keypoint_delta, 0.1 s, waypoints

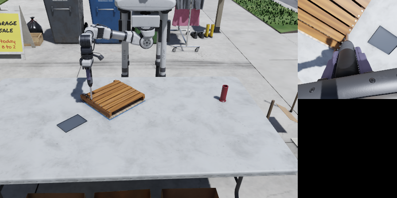R -340 743 1385, -1 100 0, 2 0 -100, 34. Base. Camera 1727, 1 54 84, 100 -2 0

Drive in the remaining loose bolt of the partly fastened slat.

R499504500502500486502500513 B500500500
